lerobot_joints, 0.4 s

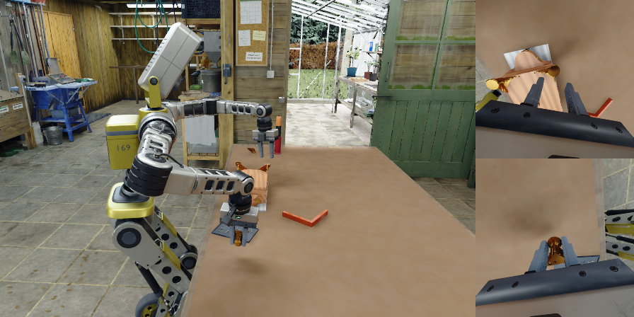R joints 68 98 -90 127 -95 68 -36, 272 -369 67, 0 12 -99, -91 42 6, 27. L joints 90 33 -88 82 89 -85 -85, 531 146 163, 8 -7 -99, 71 -69 11, 42. Torso joints 370. Base. Camera 65 -1239 646, 22 92 -32, 97 -23 0
{"right_j1.pos": 68.4, "right_j2.pos": 97.7, "right_j3.pos": -90.1, "right_j4.pos": 127.3, "right_j5.pos": -94.6, "right_j6.pos": 67.8, "right_j7.pos": -35.9, "right_grip.pos": 24, "left_j1.pos": 89.6, "left_j2.pos": 32.8, "left_j3.pos": -88.1, "left_j4.pos": 82.1, "left_j5.pos": 88.8, "left_j6.pos": -85.4, "left_j7.pos": -85.0, "left_grip.pos": 38, "t1.pos": 369.8, "forward.pos": 0.0, "left.pos": 0.0, "turn_left.pos": 0.0}

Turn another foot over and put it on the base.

{"right_j1.pos": 71.3, "right_j2.pos": 95.1, "right_j3.pos": -86.4, "right_j4.pos": 124.0, "right_j5.pos": -65.2, "right_j6.pos": 61.6, "right_j7.pos": -41.1, "right_grip.pos": 0, "left_j1.pos": 82.4, "left_j2.pos": 41.1, "left_j3.pos": -75.3, "left_j4.pos": 92.3, "left_j5.pos": 104.4, "left_j6.pos": -76.3, "left_j7.pos": -90.9, "left_grip.pos": 38, "t1.pos": 369.8, "forward.pos": 0.0, "left.pos": -0.1, "turn_left.pos": 0.0}
